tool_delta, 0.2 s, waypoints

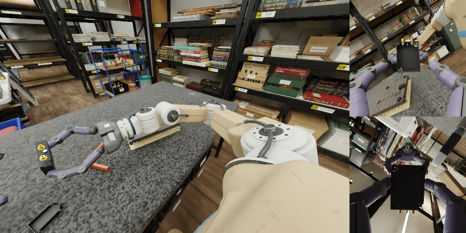R -275 229 162, -81 2 -59, 52 49 -70, 48, tips 0 -33 146, 0 32 146. L -340 225 111, 85 -18 50, 51 50 -70, 69, tips 0 43 146, 0 -42 147. Base. Head -50 35. Camera 1262, 0 57 82, 100 0 0

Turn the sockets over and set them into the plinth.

R501499499500501499485t500523493i500467488 L500500499500500500501t500501500i500499500 B500500500
